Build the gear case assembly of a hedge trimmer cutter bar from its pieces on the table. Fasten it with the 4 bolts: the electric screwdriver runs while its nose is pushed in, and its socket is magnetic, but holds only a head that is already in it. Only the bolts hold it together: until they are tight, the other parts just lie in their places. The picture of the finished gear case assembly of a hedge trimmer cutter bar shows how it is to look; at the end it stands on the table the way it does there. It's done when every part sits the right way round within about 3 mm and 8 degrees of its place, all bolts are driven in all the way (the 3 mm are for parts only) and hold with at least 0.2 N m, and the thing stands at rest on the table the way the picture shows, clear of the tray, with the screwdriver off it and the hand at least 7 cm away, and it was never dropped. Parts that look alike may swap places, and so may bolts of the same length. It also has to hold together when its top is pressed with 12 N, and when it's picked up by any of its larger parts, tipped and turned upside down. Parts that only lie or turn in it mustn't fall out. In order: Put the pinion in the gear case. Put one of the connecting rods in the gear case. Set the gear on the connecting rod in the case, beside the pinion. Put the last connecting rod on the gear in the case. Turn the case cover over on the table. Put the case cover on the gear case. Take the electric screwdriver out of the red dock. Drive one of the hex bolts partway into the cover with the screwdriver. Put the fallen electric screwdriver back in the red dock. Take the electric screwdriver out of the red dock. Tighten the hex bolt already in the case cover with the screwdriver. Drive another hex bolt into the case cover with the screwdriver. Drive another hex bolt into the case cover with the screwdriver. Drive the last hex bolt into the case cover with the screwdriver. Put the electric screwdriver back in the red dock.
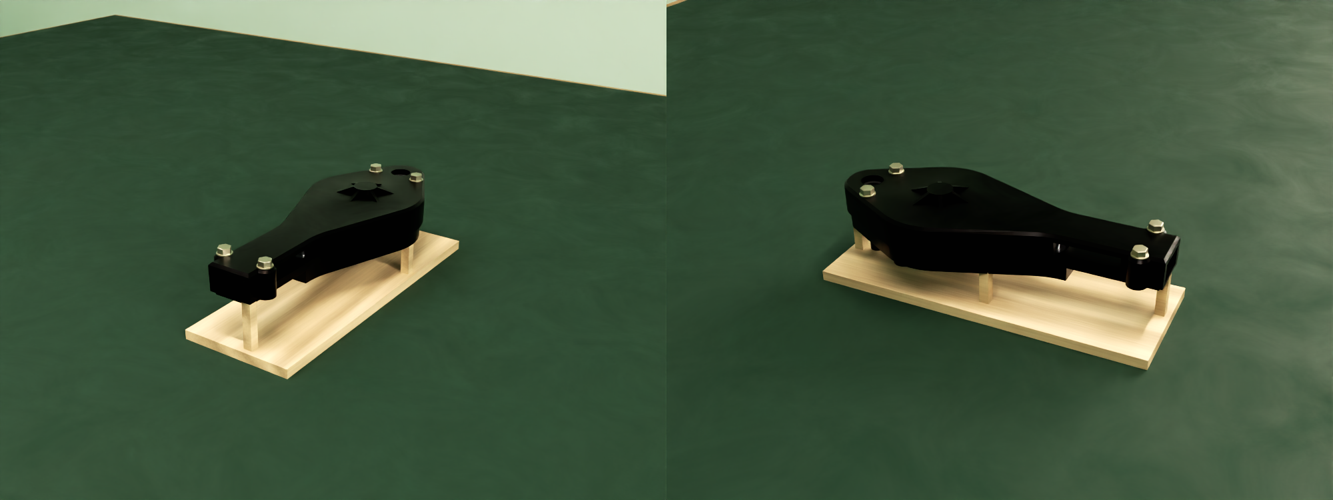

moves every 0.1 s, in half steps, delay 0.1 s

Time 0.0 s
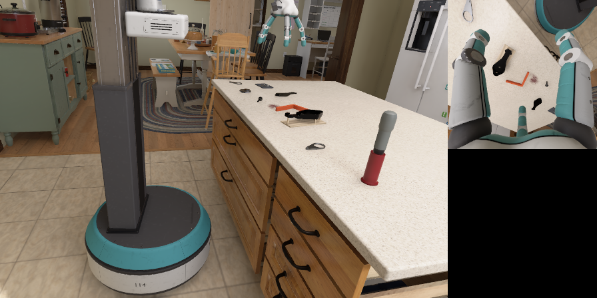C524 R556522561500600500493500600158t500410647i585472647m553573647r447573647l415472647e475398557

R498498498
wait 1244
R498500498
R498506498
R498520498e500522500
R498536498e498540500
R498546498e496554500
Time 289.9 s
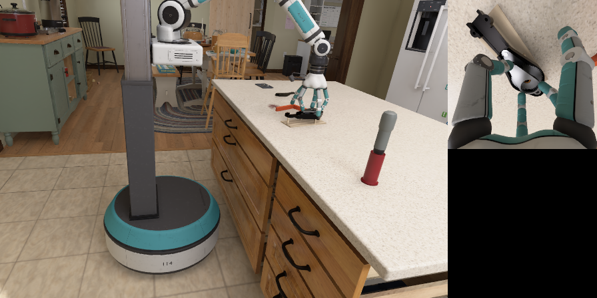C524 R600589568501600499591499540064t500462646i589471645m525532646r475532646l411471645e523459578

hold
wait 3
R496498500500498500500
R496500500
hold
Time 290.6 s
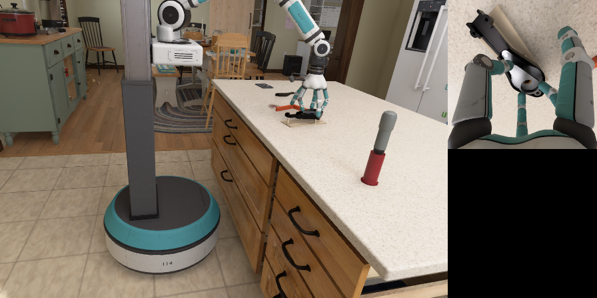C524 R600589568501600499591499541064t500462646i589471645m525532646r475532646l411471645e523459578

R498498498
hold
hold
R498498500
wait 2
R500500500
hold
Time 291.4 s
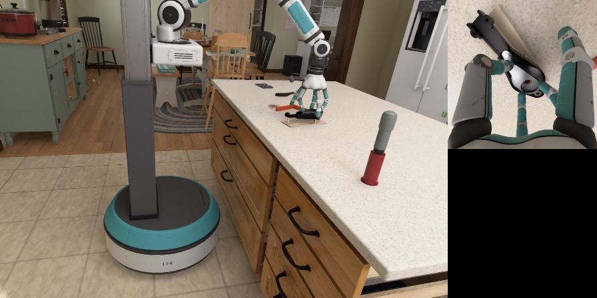C524 R600589568501600499591499541064t500462646i589471645m525532646r475532646l411471645e523459578

R500500500
R498500502
R496500502
hold
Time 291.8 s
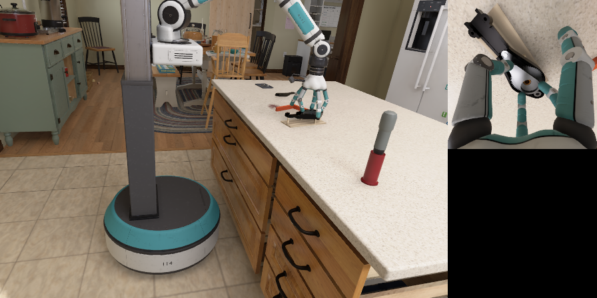C524 R600590568501600499591500541064t500462646i589471645m525532646r475532646l411471645e524459578

R496498498
hold
R498498498
R500498498
R502500498
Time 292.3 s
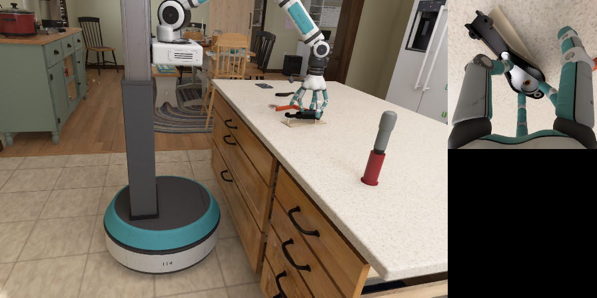C524 R600590568501600499591499541064t500462646i589471645m525532646r475532646l411471645e524459578

R500500500
R496500500
hold
hold
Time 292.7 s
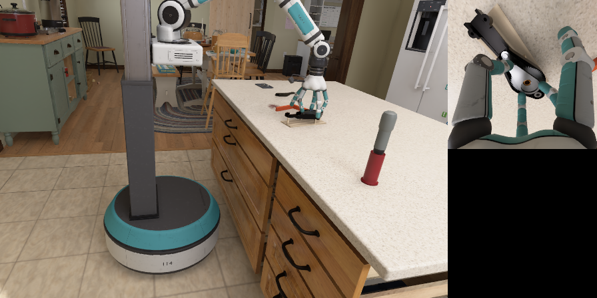C524 R600590568501600499591499541064t500462646i589471645m525532646r475532646l411471645e524460578

R498500500
R498500498
hold
hold
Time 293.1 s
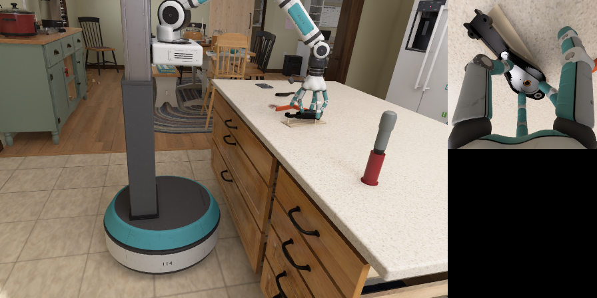C524 R600591568501600499591499541064t500462646i589471645m525532646r475532646l411471645e524460578

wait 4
Rt500506498i506498497m495495498r505495498l494498497
R500498500t500499500i513496492m498500500r501500500l487496493
Rt500494501i517495489m501504501r499503501l482494489
R498498500t500493501i516495489r498504501
Ri513496490m501505501r498505501l488496491
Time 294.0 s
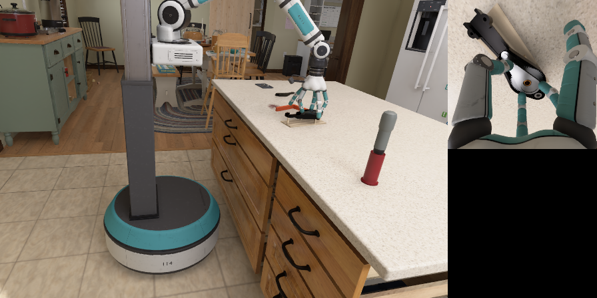C524 R600591568501600499591500541067t500459646i602467637m525533646r475533646l398467637e524460578

Rt500498500i508497493m501503500r499502500l492497493
Rm501501500
Rt500499500m501501500r498502500
Rt500496500m502503500r497504500
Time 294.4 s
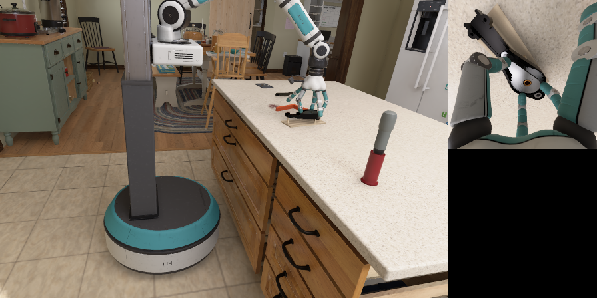C524 R600591568501600499591499541073t500456646i612463629m526537647r474536647l388464630e524460578

R498496498t500498500m501501500r498502500
R498494498t500496500m504504500r496505500
Rt500496500m504505500r495507500
R498496500m503504500r497504500
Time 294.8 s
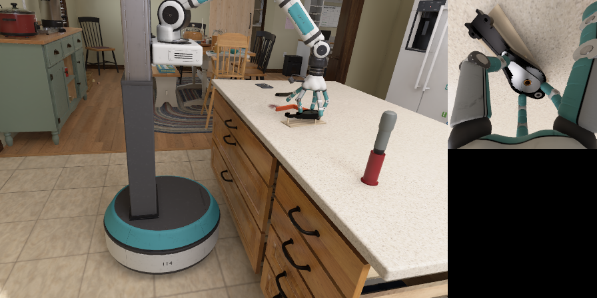C524 R600590568501600499591499541080t500452646i612463629m528539647r472539647l387463629e524460578

hold
hold
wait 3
R500492500
R500486500
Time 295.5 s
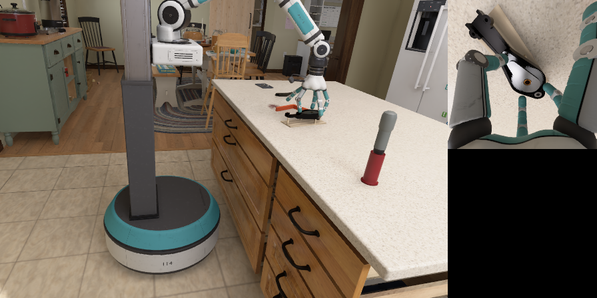C524 R600590568501600499591500541087t500449646i612463629m530542647r470542647l387463629e523459578

R500474502
R498466502
R496468500
R498478498
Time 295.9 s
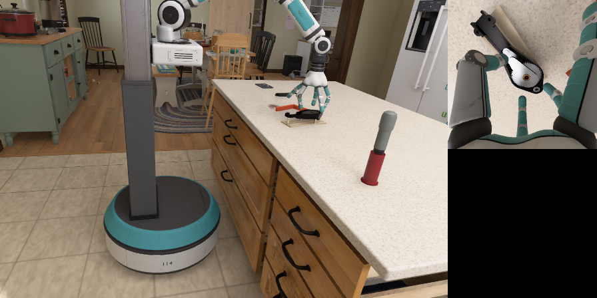C524 R600584568501600499591499541087t500449646i612463629m530542647r470542647l387463629e521456578

R498488498
hold
hold
hold
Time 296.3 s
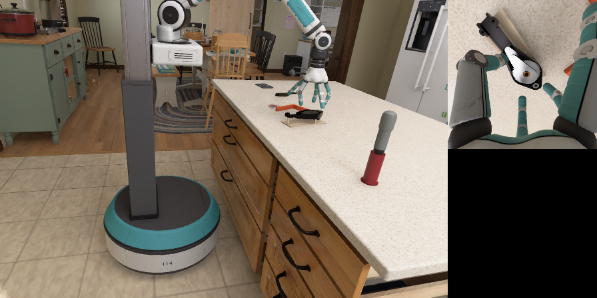C524 R600582568501600499591499541087t500449646i612463629m530542647r470542647l387463629e521455578

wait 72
R498498506500498500500
R499498516500494500500
R500500534500484500500
R499502556500472500500
R496504576500462502500m500499500r501499500
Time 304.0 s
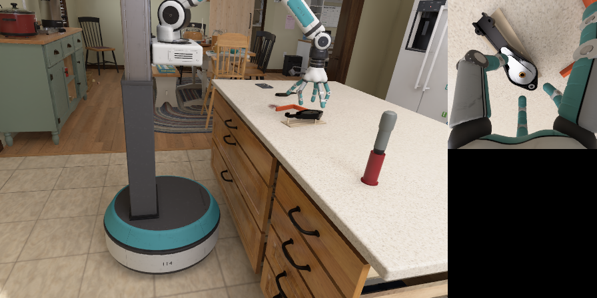C524 R600583574501600499587500549087t500449646i612463629m530542647r469542647l387463629e521455582

R493504593500456502500
R492506601500452500500
R490506605502450500500
R492508607502450500500
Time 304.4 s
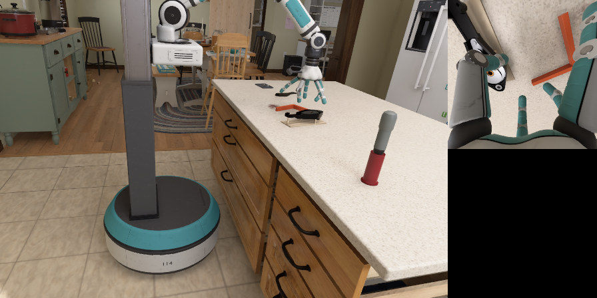C524 R599584594500600499565501576086t500449646i612463629m530541647r470541647l387463629e521455592

R496508608500452500500
R494510608500452500500
R492510605502450500500
R490508601502450500500t500501500m499499500r501499500
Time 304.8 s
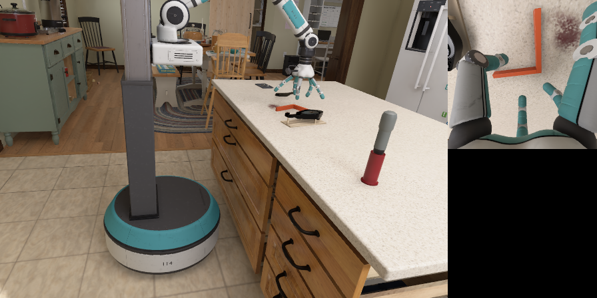C524 R598587618500600499533501594086t500449646i612463629m530541647r470541647l387463629e522458604

R490506603502452500500t500505499i499501501m497496499r503496499l502501502
R494502606502452500500t500509499i497501503m495493499r505493499l505502505
R494502606500452500500t500500501i501500500m500501500r499500500l499500500
R494506606500450500500t500497501m501502501r498502501
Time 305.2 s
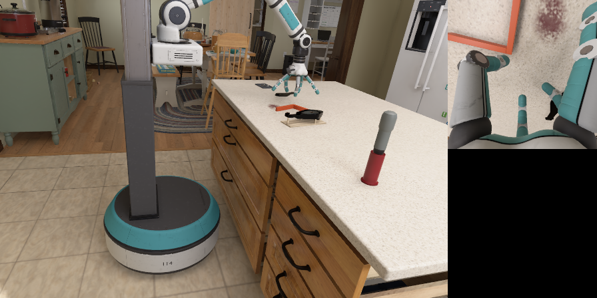C524 R596588642500600499496501600075t500455646i611464630m527537646r473537646l390464631e521463616

R494508605502450500500
R494508603502452500500
R496506602502452500500
R495504598502454500500
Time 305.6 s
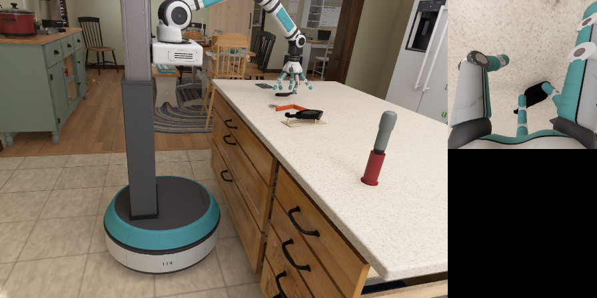C524 R595590665500600499459501591083t500451647i613463629m529540647r471540647l388464630e520472627

R495504588502458500500
R494504570502466500500
R497500546502478500500
R497496524502488500500
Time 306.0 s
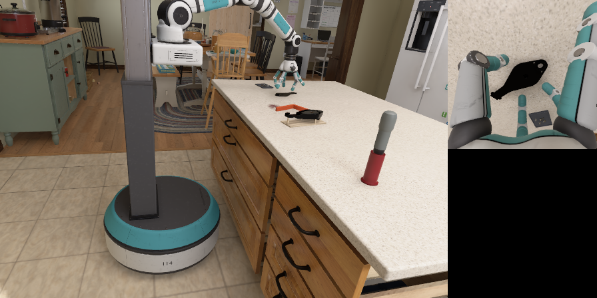C524 R595592683500600500435500576083t500451647i613463629m529540647r471540647l388464630e520481634

R498496508
hold
R500498496500500500500
hold
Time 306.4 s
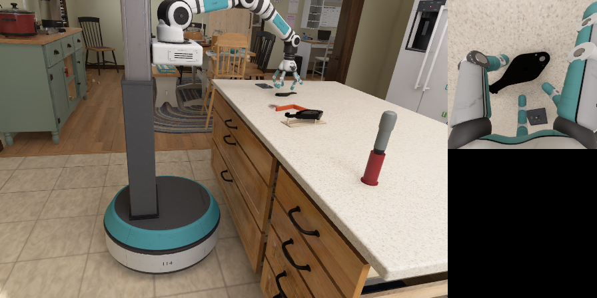C524 R595591685500600500432500573083t500450647i613463629m529540647r471540647l388464630e519481635

hold
hold
R498496498
hold
hold
R498498498
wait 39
R500502496
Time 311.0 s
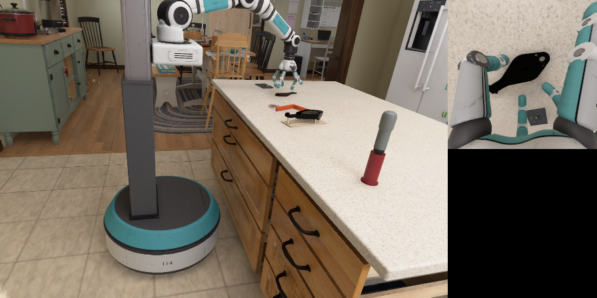C524 R595591686500600500432500573083t500450647i613463629m529540647r471540647l388464630e519481635

R502512494502500502500
R502524494504500502500
R504534494506500504500
R502536494506500504500
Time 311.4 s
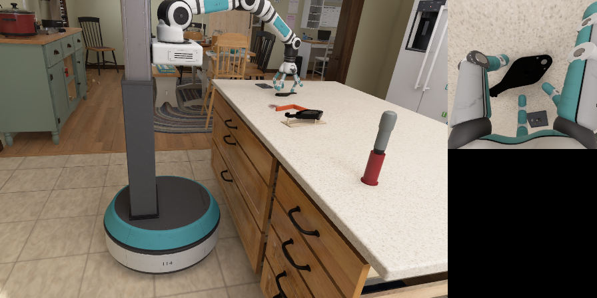C524 R595596685498600502432497573083t500450647i613463629m529540647r471540647l388464630e521485634

R498530496
R496522498
R498514498
R498508498
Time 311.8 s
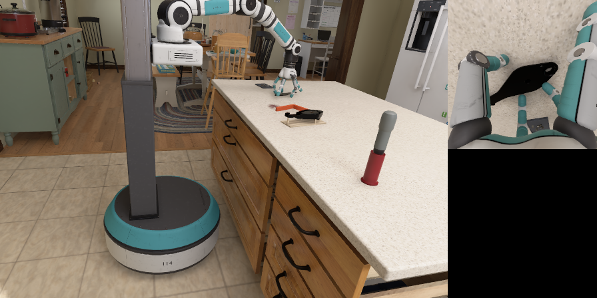C524 R595602685497600504432495573083t500450647i613463629m529540647r471540647l388464630e522489634

Rm499500500
Rr501500500
Rm499500500
hold
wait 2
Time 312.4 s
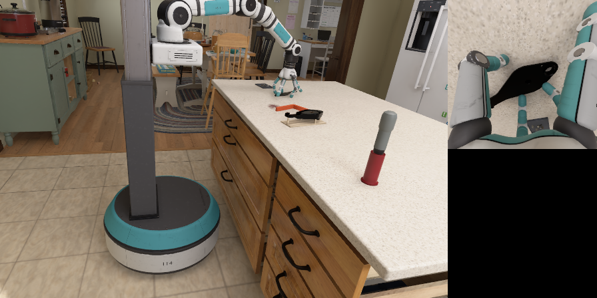C524 R595602685496600504432495573083t500451647i613463629m529540646r471540647l388464630e522490634

Rt500501500
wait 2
R498508498
R498512498500498498500t500502500m498499500r501498500
Rt500505500m496496500r503495500
R496512496t500509500m494493500r505493500
Rt500512500m493491501r507490500
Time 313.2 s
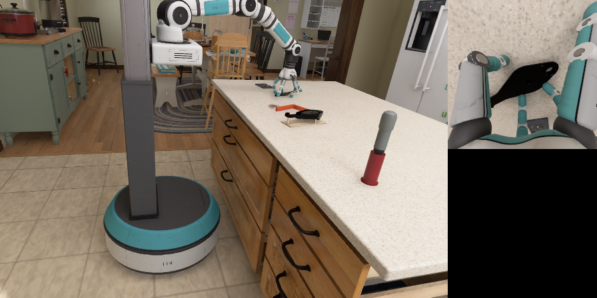C524 R595602685497600504431495573079t500454647i613463629m530540646r472538647l388464630e522490634

Rt500512500r507490500
Rt500511500m492491500r500501500
Rt500511500m491491500
Rt500500499m490490499
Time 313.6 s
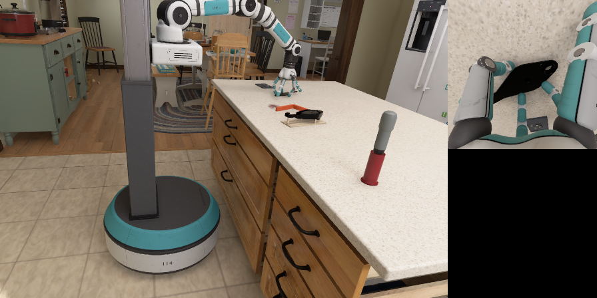C524 R595602685496600505431493572069t500466648i613463629m529537647r472537647l388464630e522490634

Rt500498499
Rm490488499
hold
Rt500503499m497497498r502499499
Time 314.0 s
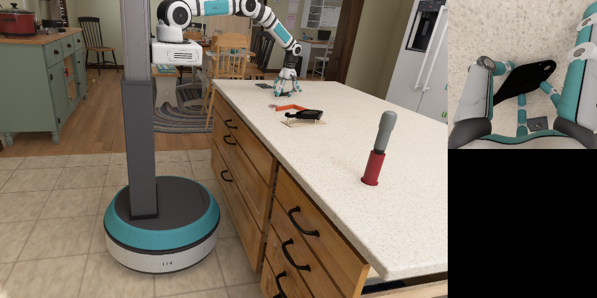C524 R595602685495600505431493573069t500464647i613463629m527535648r472537647l388464630e522490634

Rt500509497i498501502m494493497r506494499l501500501
Rt500515494i494502505m490488495r509490497l504501503
Rt500516494i493502506m489486496r509488497l507502506
R500512494t500514495i494502505l507502506
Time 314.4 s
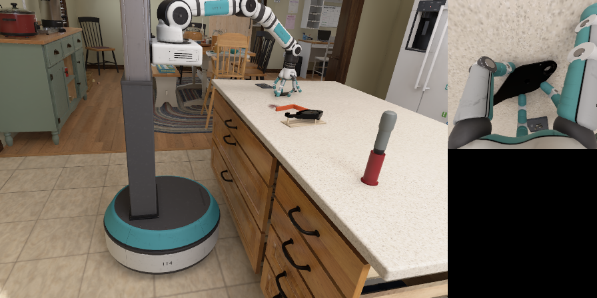C524 R595602685495600505431493572065t500469645i608465633m527536646r473537646l392465634e522490634

Rt500508497m492490498r506492498l503501502
Rt500499500i501500499m498497500r502498500l498500499
Rt500496501i503499497m500501500r499501500l496499497
Rt500496501i504499497l496499497
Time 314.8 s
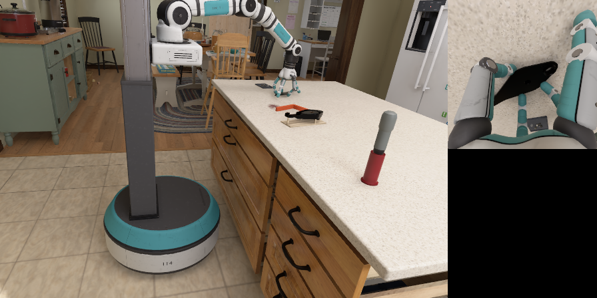C524 R595602685495600506431493572067t500468646i607465634m528536646r473537646l395466636e523490634

Rt500498500m501501500r499501500l496498496
Rt500498500r498501501l498499498
Rt500495500m503502501r496503501
Rt500487501i501500499m505506502r493507501l496499497
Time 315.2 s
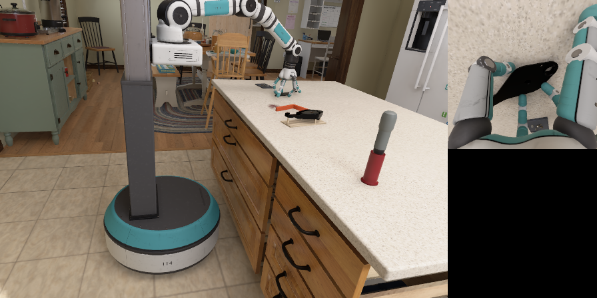C524 R595602685496600505431494573070t500465646i610464632m528538645r473538646l394465635e522490634

Rt500481501i502499498m506508502r492509501
Rt500481500m507509501r492509500
Rt500482501i503499497m506510502r498504500l496499496
Rt500484501m503505501r501499500
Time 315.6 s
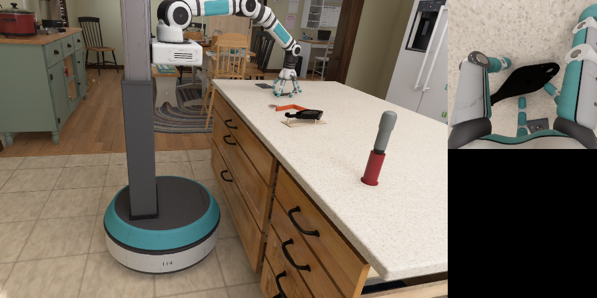C524 R595603685497600504431495572092t500454644i611464631m534546647r465547647l390464632e522490634

Rt500484502m499499500r503496500
Rt500485502m497496499r503496500
Ri503499497m496495499r503496500
Rt500488503m497496500
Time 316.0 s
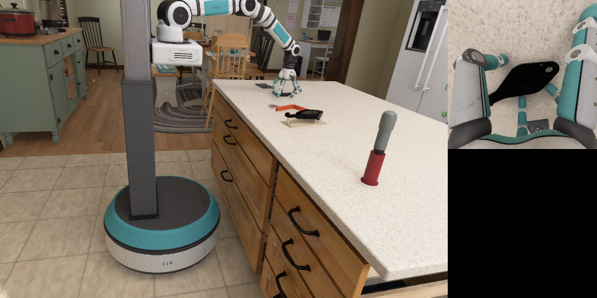C524 R595603685498600503431496573091t500448645i611464631m532544647r468544647l388464629e522490635

Rm497497500r502497500
Rt500490503m497496500r502498500
hold
Rt500491502r501499500
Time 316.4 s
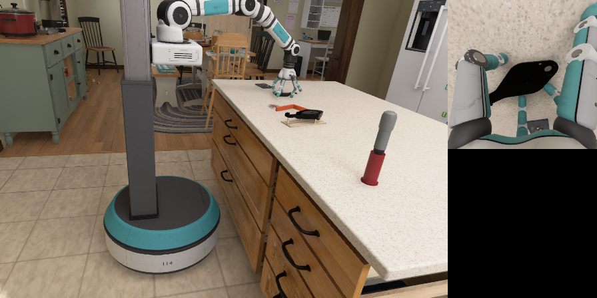C524 R595602685499600503431497573087t500448647i612464630m530542647r470541647l388464629e522489635

Rm498497500
Rt500491501
hold
Rt500491501
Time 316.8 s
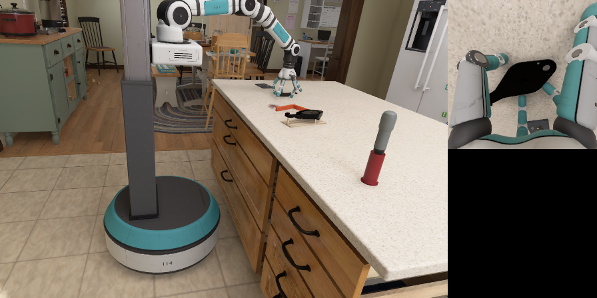C524 R595602685499600503431497573085t500449647i612464630m529540647r470541647l388464629e522489635

hold
Rt500492501
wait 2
R498508494m499500499
R498500494t500492501
R498488494
R500470496t500495501m501500500
